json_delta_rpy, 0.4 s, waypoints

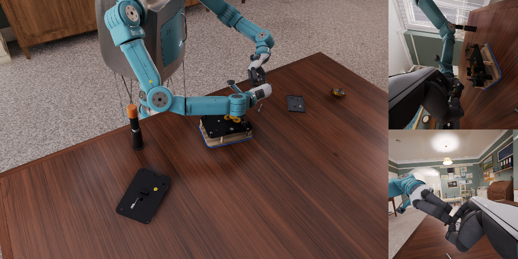R 549 -25 896, -17 82 -55, 85 41 34, 0, tips 18 38 106, 19 53 108, 7 45 62. L 546 -31 909, 50 -52 -70, 40 85 -35, 11, tips 17 -28 106, 17 -65 108, 7 -44 74. Base. Camera 681 -1076 1698, -27 64 -72, 92 39 0

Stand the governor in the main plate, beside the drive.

{"right": {"position": {"x": 0.2, "y": 0.0, "z": 0.4}, "thumb": {"thumb_x": 1.9, "thumb_y": 12.9, "thumb_z": -6.3}, "index": {"index_x": 2.9, "index_y": -15.0, "index_z": -12.0}, "middle": {"middle_x": 0.0, "middle_y": 0.0, "middle_z": -0.1}}, "left": {"position": {"x": 0.2, "y": 0.0, "z": 1.1}, "rotation": {"roll": -0.1, "pitch": -0.3, "yaw": -0.1}, "grip": 0.08, "thumb": {"thumb_x": 0.0, "thumb_y": -4.0, "thumb_z": 0.0}, "index": {"index_x": 0.0, "index_y": 4.0, "index_z": 0.0}, "middle": {"middle_x": 0.0, "middle_y": -0.2, "middle_z": -0.7}}, "base": {"forward": -0.1, "left": -0.1, "turn_left": 0.0}}
